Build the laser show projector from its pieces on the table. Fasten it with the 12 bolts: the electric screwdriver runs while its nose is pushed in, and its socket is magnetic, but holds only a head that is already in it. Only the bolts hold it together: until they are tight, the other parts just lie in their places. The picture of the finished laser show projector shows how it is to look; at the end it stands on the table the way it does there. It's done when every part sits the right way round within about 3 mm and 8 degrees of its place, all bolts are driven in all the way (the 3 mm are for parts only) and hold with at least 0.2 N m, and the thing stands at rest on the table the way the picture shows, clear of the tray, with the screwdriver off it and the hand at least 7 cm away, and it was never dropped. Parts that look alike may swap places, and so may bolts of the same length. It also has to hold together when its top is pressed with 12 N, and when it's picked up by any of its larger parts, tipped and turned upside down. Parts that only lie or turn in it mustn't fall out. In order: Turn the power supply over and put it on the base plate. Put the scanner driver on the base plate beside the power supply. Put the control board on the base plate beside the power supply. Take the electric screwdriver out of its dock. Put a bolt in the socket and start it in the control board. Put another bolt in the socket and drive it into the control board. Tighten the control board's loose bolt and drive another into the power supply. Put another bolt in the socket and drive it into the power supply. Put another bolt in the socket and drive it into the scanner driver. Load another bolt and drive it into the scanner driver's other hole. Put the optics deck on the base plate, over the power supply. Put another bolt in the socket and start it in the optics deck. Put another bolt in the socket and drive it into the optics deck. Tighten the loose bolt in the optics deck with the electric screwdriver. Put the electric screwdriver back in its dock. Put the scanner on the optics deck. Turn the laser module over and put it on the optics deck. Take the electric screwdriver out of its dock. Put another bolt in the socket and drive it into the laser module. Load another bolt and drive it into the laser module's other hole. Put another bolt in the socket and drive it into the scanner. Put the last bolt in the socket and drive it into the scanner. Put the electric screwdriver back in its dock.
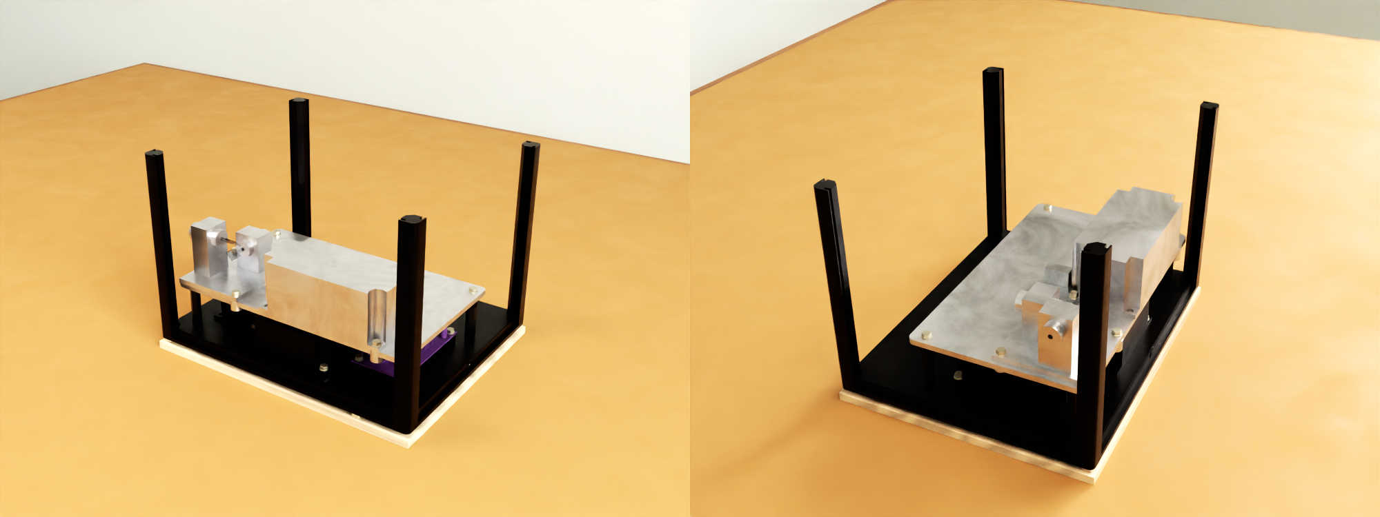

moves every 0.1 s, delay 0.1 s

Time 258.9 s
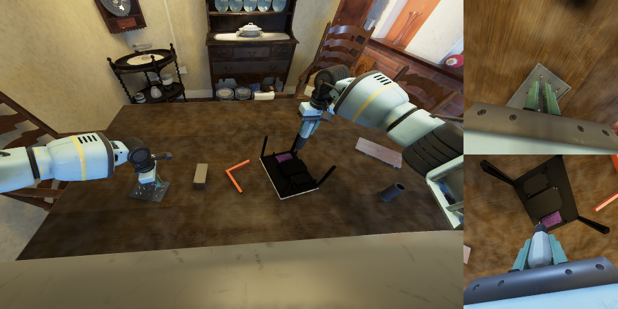C549 R577610369499600501400499494033e607559298 L422652332500600499525499403010e383558278

hold
R501500500
hold
R500500500
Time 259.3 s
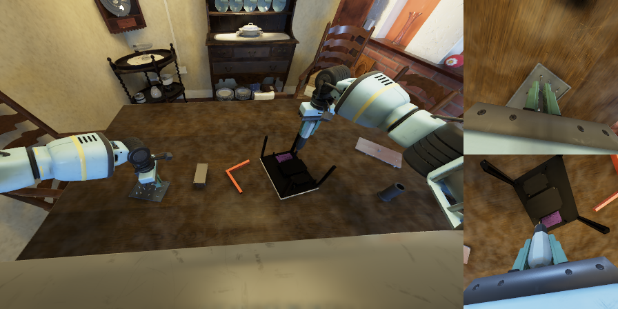C549 R578610369499600501400499494033e607559298 L422652332500600499525499403010e383558278

R499500500
hold
hold
hold
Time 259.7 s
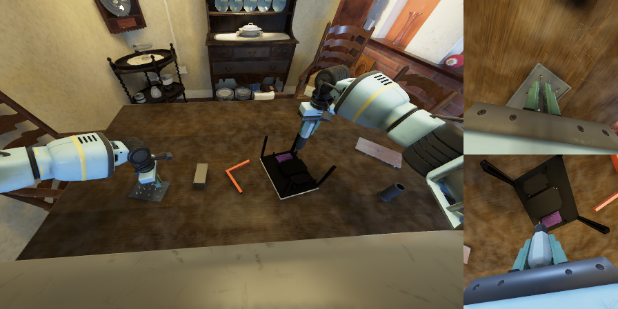C549 R578610369499600501400499494033e607559298 L422652332500600499525499403010e383558278

hold
hold
R500501500
R500502500
R500503500
R500504500
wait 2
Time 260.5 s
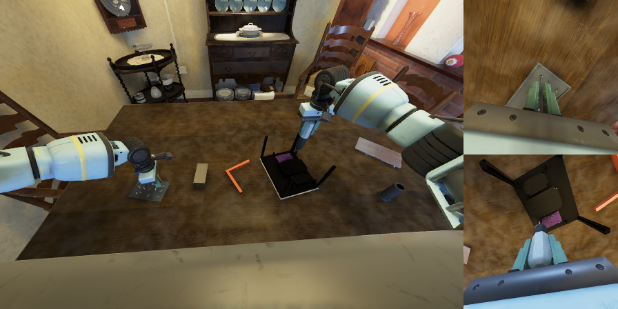C549 R578611369499600501400499494033e607559298 L422652332500600499525499403010e383558278

hold
hold
hold
L500501500500498500500
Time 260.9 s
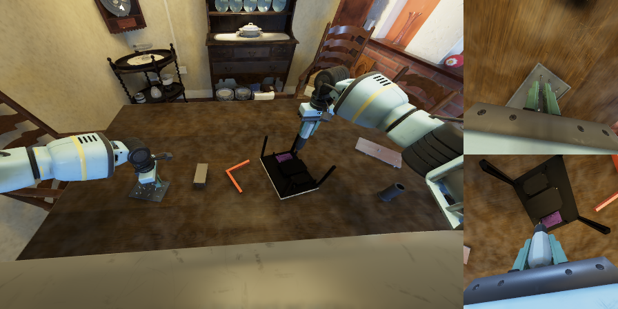C549 R578611369499600501400499494033e607559298 L422652332500600499525499403010e383558278

L500503500500496500500
L500506500500494500500
L500509501500492500500
L500510501500493500500
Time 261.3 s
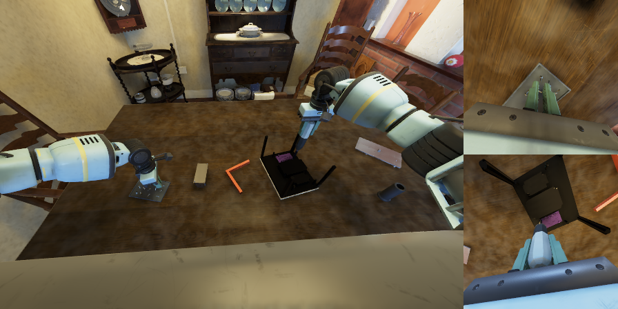C549 R578611369499600501400499494033e607559298 L422654332500600499532499405010e384559278

L500510501500495500500
L500508500500497500500
L499506500
L499504500
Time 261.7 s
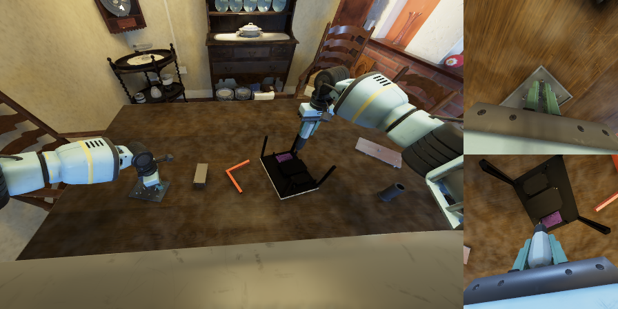C549 R578611369499600501400499494033e607559298 L422658332500600499539499408010e385561279

hold
hold
L500501500500500500490
hold
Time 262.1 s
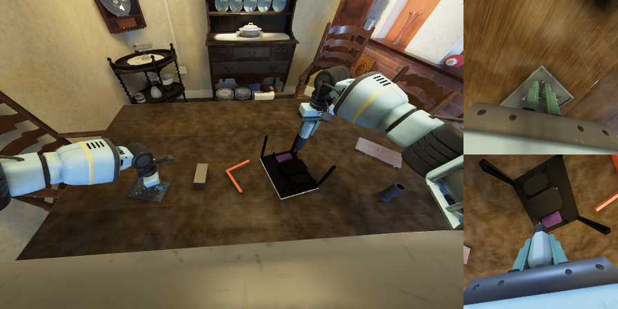C549 R578611369499600501400499494033e607559298 L422659332500600499539499408008e385562279

hold
hold
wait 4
L500499500
L500496499
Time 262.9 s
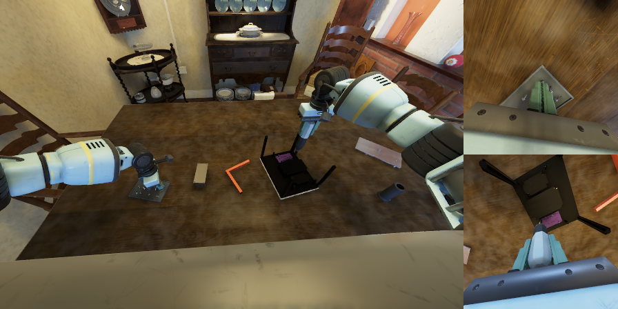C549 R578611369499600501400499494033e607559298 L422659332500600499539499408002e385562279

L499490500
L499484500
L500483500
L501488500
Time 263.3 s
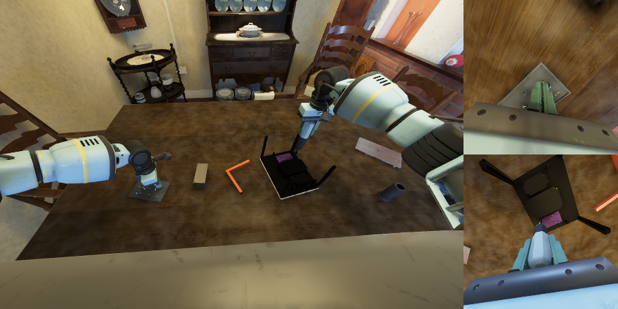C549 R578611369499600501400499494033e607559298 L422654331500600500539499408002e383560278

L501493500
hold
hold
hold
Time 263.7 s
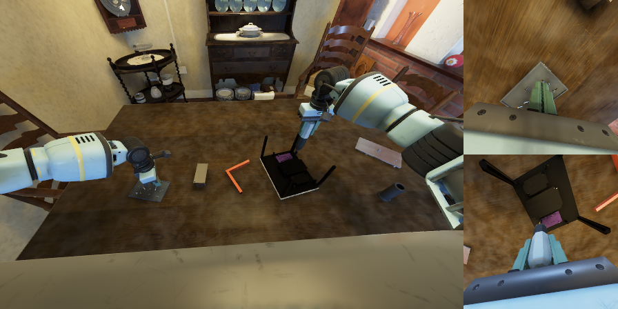C549 R578611369499600501400499494033e607559298 L422651331500600499539499408002e383558277

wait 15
L501500500
R501501500 L504500500500500499500
R501500500 L508499499500501497500e500498501
R501497500 L514499497501503494500
R501495500 L520498495501504492500
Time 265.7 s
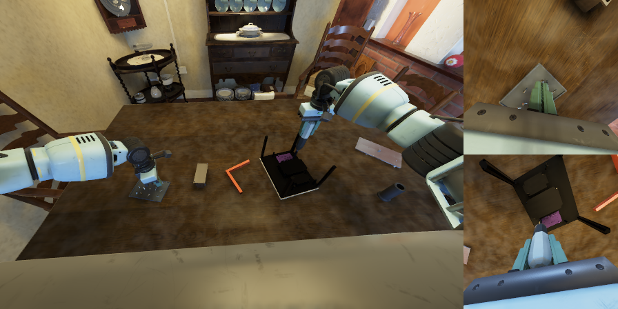C549 R578611369499600501400499494033e607559298 L424651331502600499538499408002e383558278

R500490500 L528496494501504490500
R498484500 L535495493501505487500
R496480498500500500500 L541495490502506484500e499505497
R495479497500500501500 L545496489503507482500
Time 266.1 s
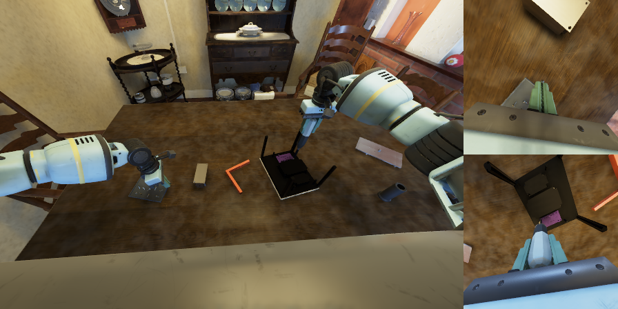C549 R578607369499600501400499494033e607557298 L436649329517599501531495405002e382559276

R492476494500500503500 L548495490504507482500
R489477490500500504500 L550496489504507482500
R483477486500500505500 L551494488505507482500e504514500
R479478482499500506500 L549494488505506482500
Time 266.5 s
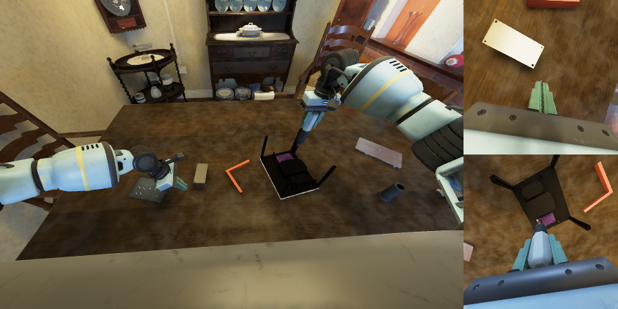C549 R574598366495600501400495494033e609554297 L457647324543590502519493402002e382564275

R475480478499500508500 L545495489504506483500
R473482475499500509500 L540496492504505485500
R471483475499500509500 L533496494504504488500
R470484476499500509500 L526497495503502491500
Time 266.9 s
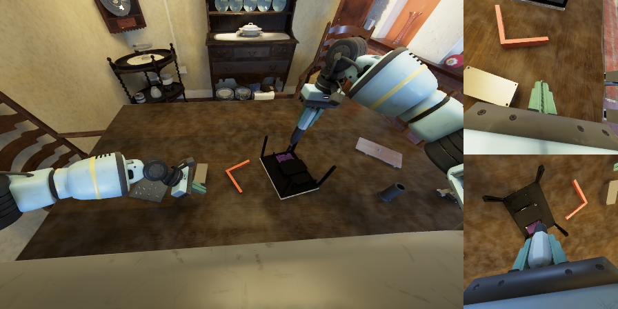C549 R564589357484599500401484494033e613554295 L476645320564577503509497400002e385571275

R469487476499500510500 L517498496502501494500e505505501
R470491476499500510500 L510499496502501496500
R470497476499500510500 L504499498501501498500
R469503476499500510500
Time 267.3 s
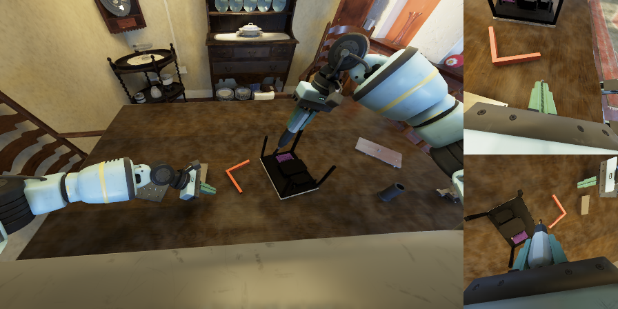C549 R551584347471596499405471495033e615556293 L485644319571570505507500400002e387575276

R467507475499500509500
R466509475499500509500e502511496
R465512475499500510500
R466513475500500510500
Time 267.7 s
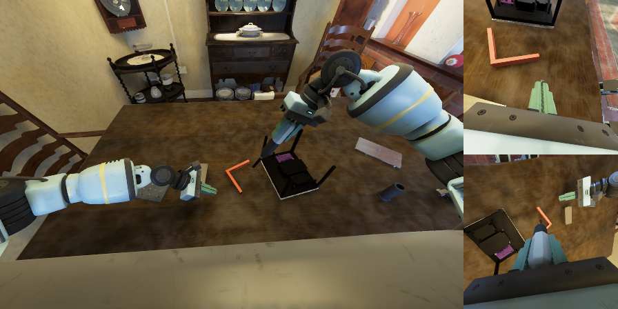C549 R537587336458591498409458495033e616561291 L485644318572570504506500400002e387575276

R468514476500500509500
R472514478499500508500
R475514482499500506500
R479513485500500505500
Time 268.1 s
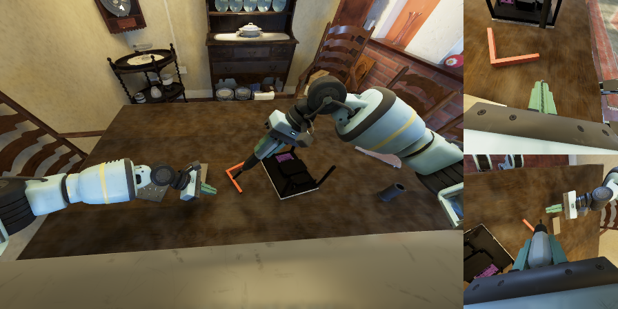C549 R523594326447585497416447496033e615568290 L485644318572570504506500400002e387575276

R484511490500500504500
R489509494
R493506497
R495503498500499501500
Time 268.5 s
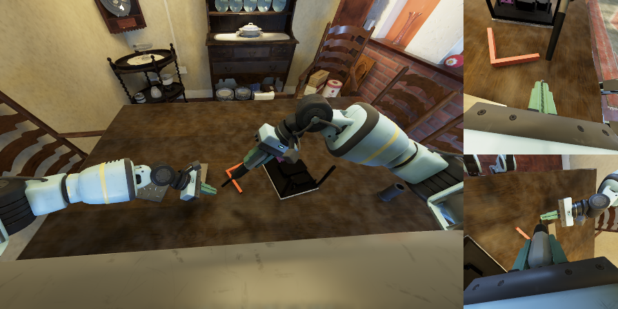C549 R515599321442582497418442496033e613572290 L485644318571570504506500400002e387575276

R498501499
R500500500500500501500
hold
hold
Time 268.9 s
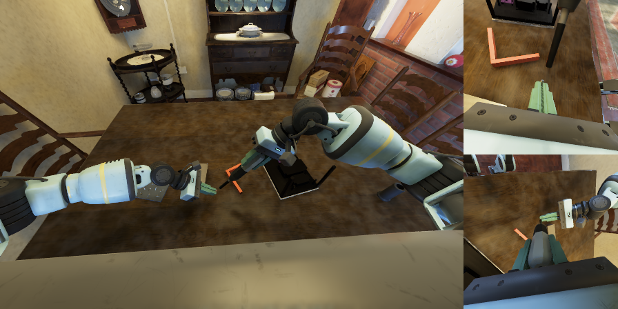C549 R514601320442581497419442496033e613573290 L485644318572570504506500400002e387575276

hold
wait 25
R499501500
R497504500
R495508499
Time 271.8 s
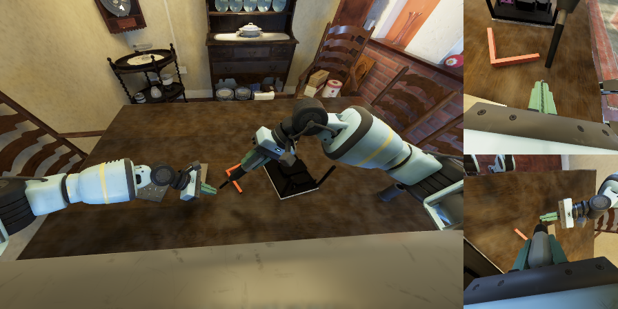C549 R514601321442581497419442496033e613574290 L485644318571570504506500400002e387575276

R493509499
R493509500
R493507500
R495506499 L500499500
